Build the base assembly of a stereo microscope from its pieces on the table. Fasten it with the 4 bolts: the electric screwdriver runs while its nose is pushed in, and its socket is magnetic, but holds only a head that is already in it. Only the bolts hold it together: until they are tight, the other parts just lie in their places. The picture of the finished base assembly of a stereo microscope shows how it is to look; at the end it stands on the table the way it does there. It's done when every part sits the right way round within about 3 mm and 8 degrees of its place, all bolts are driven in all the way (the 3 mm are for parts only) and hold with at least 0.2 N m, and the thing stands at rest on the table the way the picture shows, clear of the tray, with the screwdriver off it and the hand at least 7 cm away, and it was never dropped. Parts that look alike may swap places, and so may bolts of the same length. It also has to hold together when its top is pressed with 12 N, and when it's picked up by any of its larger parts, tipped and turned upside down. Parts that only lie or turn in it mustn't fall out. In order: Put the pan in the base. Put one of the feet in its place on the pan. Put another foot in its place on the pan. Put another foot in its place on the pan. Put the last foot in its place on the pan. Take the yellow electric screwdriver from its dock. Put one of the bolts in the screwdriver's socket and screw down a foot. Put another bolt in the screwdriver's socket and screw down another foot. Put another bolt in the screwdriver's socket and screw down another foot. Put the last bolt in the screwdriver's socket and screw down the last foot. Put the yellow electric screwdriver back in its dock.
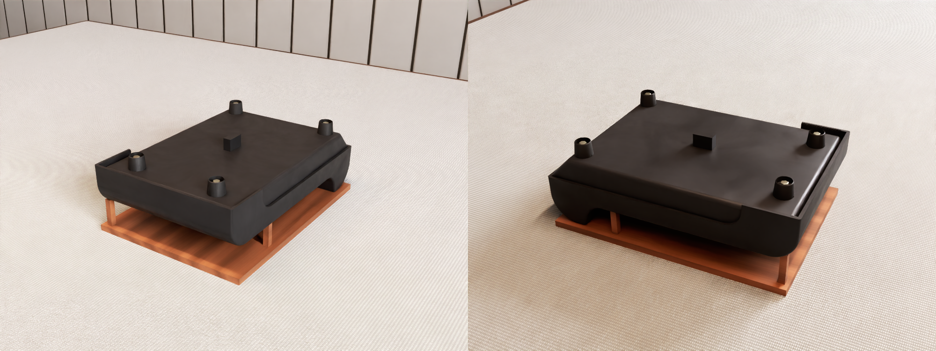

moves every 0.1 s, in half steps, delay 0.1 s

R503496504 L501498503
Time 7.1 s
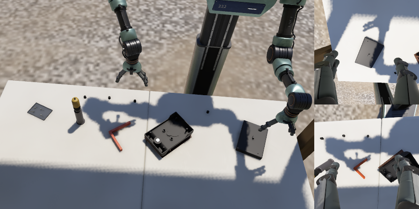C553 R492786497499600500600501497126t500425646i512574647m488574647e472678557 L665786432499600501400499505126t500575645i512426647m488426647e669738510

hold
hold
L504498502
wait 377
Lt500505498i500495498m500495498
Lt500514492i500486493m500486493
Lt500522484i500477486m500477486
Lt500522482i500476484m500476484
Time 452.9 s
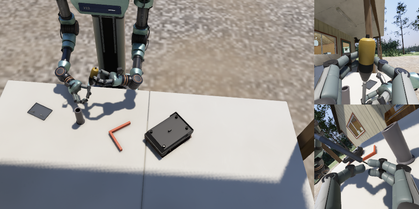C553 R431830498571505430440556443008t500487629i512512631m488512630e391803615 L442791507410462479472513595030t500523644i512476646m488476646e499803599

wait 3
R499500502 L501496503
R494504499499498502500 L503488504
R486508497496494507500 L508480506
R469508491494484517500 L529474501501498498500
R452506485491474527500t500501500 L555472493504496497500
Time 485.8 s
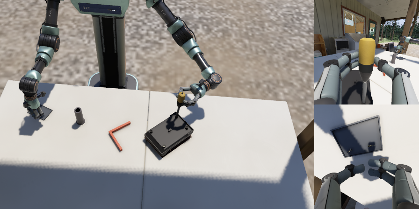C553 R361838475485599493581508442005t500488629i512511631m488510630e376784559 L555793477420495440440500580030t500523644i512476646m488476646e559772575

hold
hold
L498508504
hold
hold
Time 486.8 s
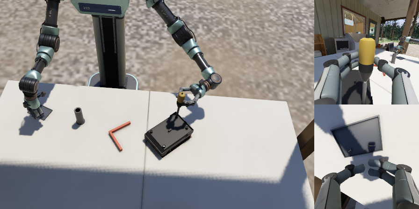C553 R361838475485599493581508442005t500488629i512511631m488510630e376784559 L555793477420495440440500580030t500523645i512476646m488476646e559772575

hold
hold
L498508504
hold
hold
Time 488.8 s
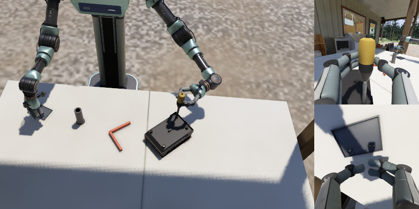C553 R361838475485599493581508442005t500488629i512511631m488510630e376784559 L555794477420495440440500580030t500523645i512476646m488476646e559772574

hold
hold
hold
L500508504
hold
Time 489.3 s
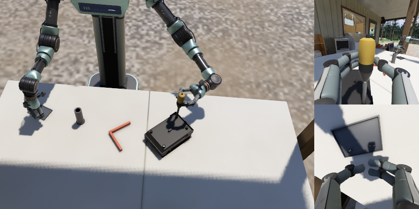C553 R361838475485599493581508442005t500488629i512511631m488510630e376784559 L555794477420495440440500580030t500523645i512476646m488476646e559772574

hold
hold
hold
hold
L498508504
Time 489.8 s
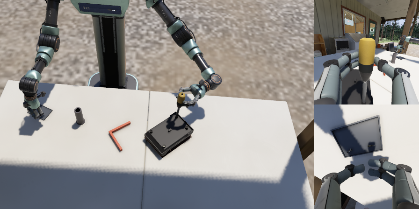C553 R361838475485599493581508442005t500488629i512511631m488510630e376784559 L555794477420495440440500580030t500523645i512476646m488476646e559772574

hold
hold
hold
hold
L498508504t500476490m500519493
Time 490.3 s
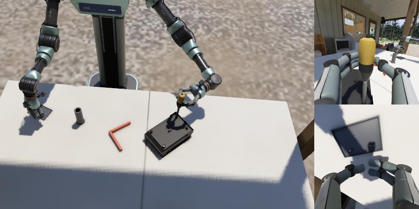C553 R361838475485599493581508442005t500488629i512511631m488510630e376784559 L555794477420495440440500580030t500524645i512476646m488476646e558772574

Li500517494
Lt500474489i500516495m500517495
Lt500473488
Li500514496
Lt500475489i500517495m500518494
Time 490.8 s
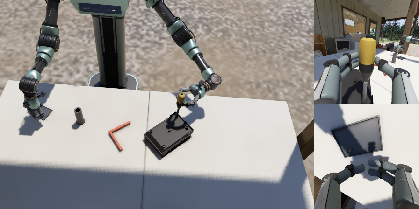C553 R361838475485599493581508442005t500488629i512511631m488510630e376784559 L555795477420495440440500580030t500524645i512476646m488476646e558773574

Li500518494
L500508504m500520493
Lt500476490
L498508504
hold
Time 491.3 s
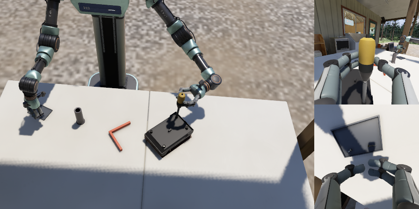C553 R361838475485599493581508442005t500488629i512511631m488510630e376784559 L555795477420495440440500580030t500523645i512476646m488476646e558772574

hold
hold
hold
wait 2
L498504504
L498498504
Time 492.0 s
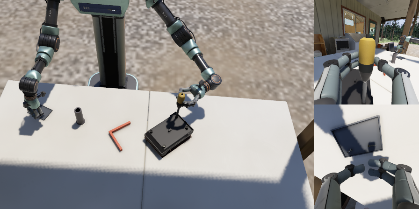C553 R361838475485599493581508442005t500488629i512511631m488510630e376784559 L555795477420495440440500580030t500523645i512476646m488476646e558772574

L496494498506500496500
L494496490512500495500
L490498484514500494500
L487498480517500493500
L486500478520500490500
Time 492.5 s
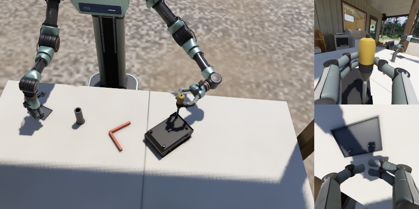C553 R361838475485599493581508442005t500488629i512511631m488510630e376784559 L554794475420501440440496580030t500523645i512476646m488476646e559772575

L488500479520500490500
L489498481517500493500
L489500486514500494500
L492500489510500494500
L494498495506500496500
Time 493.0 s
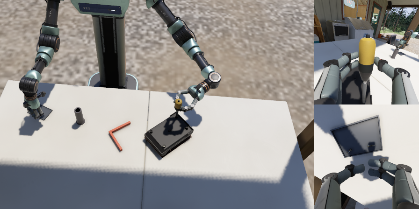C553 R361838475485599493581508442005t500488629i512511631m488510630e376784559 L551794469421518442439487579030t500523645i512476646m488476646e559770571

L496496498
L499494502500500500500
L501490507495500502500
L503486513491500505500
L506482521486500506500
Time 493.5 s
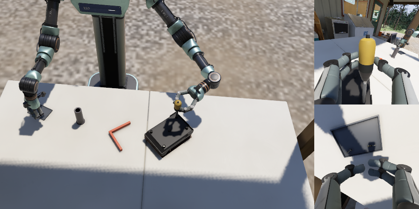C553 R361839475485599493581508442005t500488629i512511631m488510630e376784559 L551794468421518442439488579030t500523645i512476646m488476646e559770572

L506480525483500507500
L504486520488500505500
hold
hold
hold
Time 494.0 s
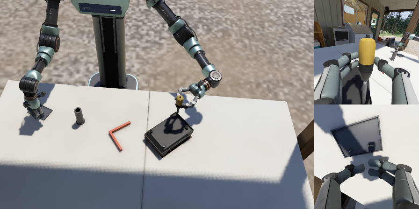C553 R361838475485599493581508442005t500488629i512511631m488510630e376784559 L553791472420509440440492579030t500523645i512476646m488476646e560771575

hold
hold
hold
Lm500519494
hold
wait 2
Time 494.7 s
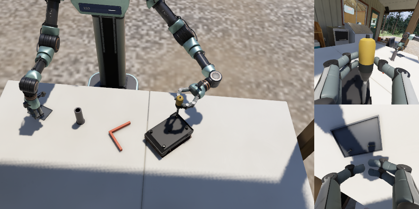C553 R361839475485599493581508442005t500488629i512511631m488510630e376784559 L553791472420509441440492579030t500523645i512476646m488476646e560771575

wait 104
L498494504
R501502507 L499488506497500501500
R504510511 L502482510494500504500
R508516515 L502478514491500505500
R512520517 L503474517489500504500
R513522515 L503476517489500504500
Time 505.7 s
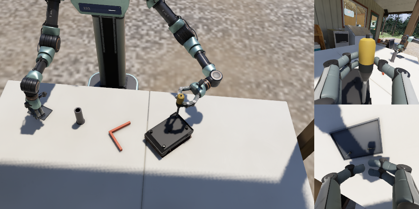C553 R362841476485599493581508442005t500488629i512511631m488510630e376785561 L554789473420506440440494580030t500523645i512476646m488476646e561771577

R509522513 L503478517488498505500
R506520510 L502478514488500505500
R502512505 L501482512492500503500
R499506502 L500486509495500502500
L498490508496500503500
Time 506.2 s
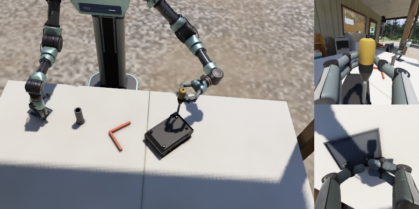C553 R365846479485599493581508442005t500488629i512511631m488510630e378788563 L555784476420497440440499580030t500523645i512476646m488476646e563770580

hold
hold
hold
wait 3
R498500504
R499502502
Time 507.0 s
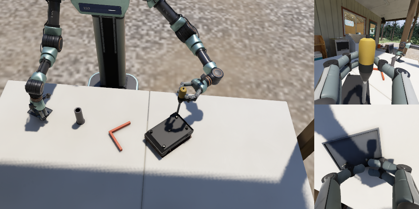C553 R365847479485599493581508442005t500488629i512511631m488510630e378788563 L555783477420495440440499580030t500523645i512476646m488476646e564770581

R499502502
R498500504
R498502504
R498502504
R499502502 Lt500476489
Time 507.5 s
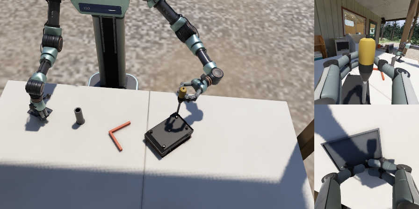C553 R365848479485599493581508442005t500488629i512511631m488510630e378788563 L555783477420495440440499580030t500523645i512476646m488476646e564770581

R500502504
R498502504
R498504504 Lt500476490m500520493
R499498502i500500501
hold
